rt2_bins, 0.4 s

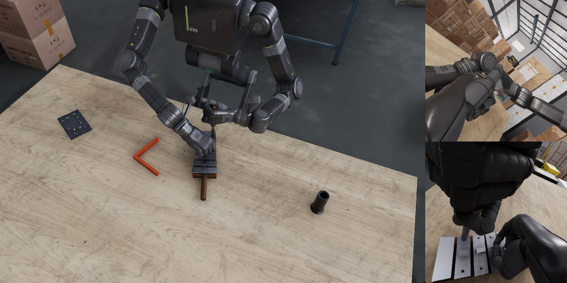R 430 174 53, -26 4 -97, 14 99 0, 0, tips 17 40 106, 19 50 108, 7 45 64, -10 42 57, -22 42 52. L 337 121 220, -41 -91 9, -91 40 -9, 0, tips 65 -95 79, 21 -37 71, 5 -33 66, -11 -32 65, -30 -50 75. Base. Camera 1167 517 1083, -58 -25 -77, -40 91 1

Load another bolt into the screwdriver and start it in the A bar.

0 128 128 128 128 128 128 255 128 128 128 128 128 128 128 128 128 128 128 128 128 128 128 127 129 127 128 128 128 255 128 128 128 128 128 128 128 128 128 128 128 128 128 128 128 128 128 128
